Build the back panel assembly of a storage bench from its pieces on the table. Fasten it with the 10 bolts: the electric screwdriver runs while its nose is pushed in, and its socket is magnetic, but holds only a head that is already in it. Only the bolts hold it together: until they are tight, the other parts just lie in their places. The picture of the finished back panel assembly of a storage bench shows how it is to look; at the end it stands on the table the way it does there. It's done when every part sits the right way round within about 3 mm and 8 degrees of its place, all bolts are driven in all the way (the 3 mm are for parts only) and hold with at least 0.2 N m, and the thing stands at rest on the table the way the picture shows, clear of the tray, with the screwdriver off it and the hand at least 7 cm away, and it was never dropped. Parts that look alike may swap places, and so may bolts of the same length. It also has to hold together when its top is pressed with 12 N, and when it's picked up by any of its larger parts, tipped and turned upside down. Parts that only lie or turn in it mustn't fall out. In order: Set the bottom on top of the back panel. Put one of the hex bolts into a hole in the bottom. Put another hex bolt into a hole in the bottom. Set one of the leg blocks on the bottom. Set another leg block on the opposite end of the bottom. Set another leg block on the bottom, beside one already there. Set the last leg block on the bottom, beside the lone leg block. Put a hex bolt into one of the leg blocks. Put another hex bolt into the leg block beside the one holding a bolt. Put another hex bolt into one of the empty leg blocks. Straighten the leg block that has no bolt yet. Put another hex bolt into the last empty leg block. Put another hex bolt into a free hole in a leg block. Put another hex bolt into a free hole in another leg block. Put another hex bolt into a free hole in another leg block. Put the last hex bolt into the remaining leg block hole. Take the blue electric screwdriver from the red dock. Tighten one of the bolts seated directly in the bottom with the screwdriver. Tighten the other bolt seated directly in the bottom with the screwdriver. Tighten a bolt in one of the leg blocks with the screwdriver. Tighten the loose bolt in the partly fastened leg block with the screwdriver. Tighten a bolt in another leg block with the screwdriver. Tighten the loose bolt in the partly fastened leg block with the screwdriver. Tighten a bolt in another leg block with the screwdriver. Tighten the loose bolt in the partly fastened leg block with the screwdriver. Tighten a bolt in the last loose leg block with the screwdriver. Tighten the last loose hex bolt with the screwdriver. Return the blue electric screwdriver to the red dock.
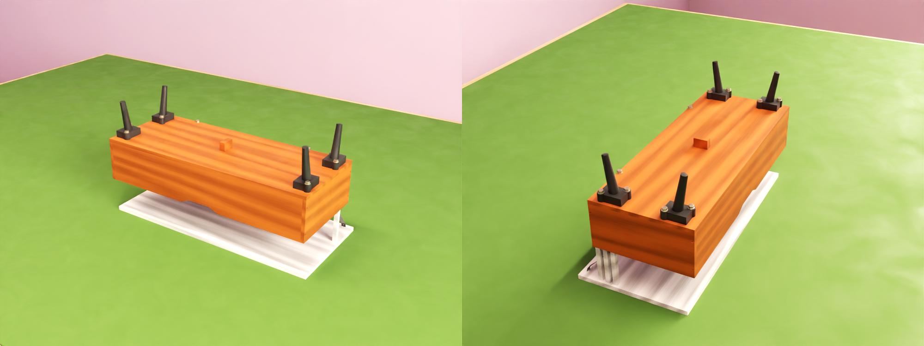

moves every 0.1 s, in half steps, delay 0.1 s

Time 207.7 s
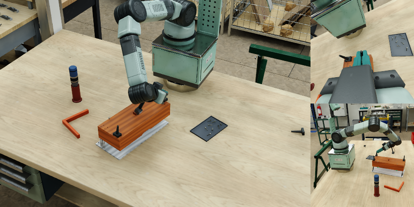C537 R510766621539554574582516445007e476684640

hold
hold
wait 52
R500504500
R502514499
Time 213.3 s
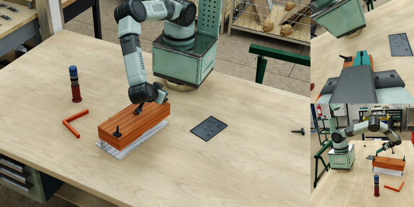C537 R510766621539554574582516445007e476684640

R502520499
R500514500
R500506500
R500504500
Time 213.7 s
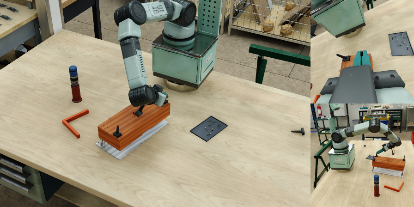C537 R510769621539554574582516445007e476686639

R499504502
R499504502
hold
R500504500
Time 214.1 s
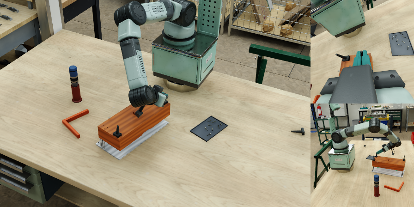C537 R510770621539554574582516445007e476686639

hold
hold
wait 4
R500502500500500500514
R500502500500500500513
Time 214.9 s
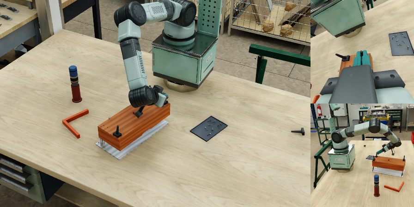C537 R510770621539554575582516445007e476687639

hold
hold
hold
hold
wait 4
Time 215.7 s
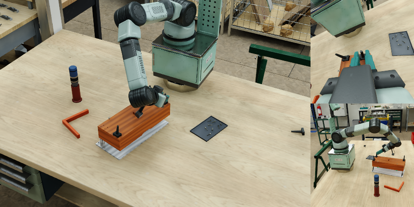C537 R510770621539554574582516445020e476687639

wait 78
R501498498
R498478491
R496454484500500500524
R510438480
R532436478498504501500
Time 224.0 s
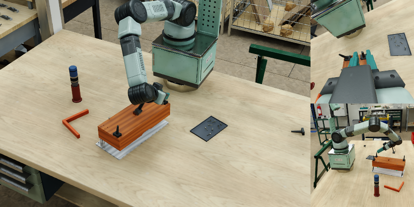C537 R510764619539554574582516445032e476684639

R563460479497512503500
R591494483495518503500
R606518488493522502500
R608526486493526502500
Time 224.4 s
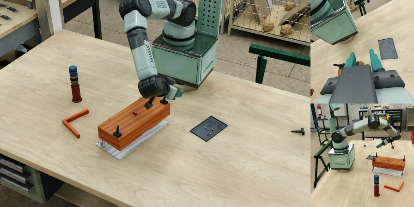C537 R525758614545557569576515437044e481678639

R608530486493528502500
R609534485491528503500
R607534484491528503500
R605534485493528504500
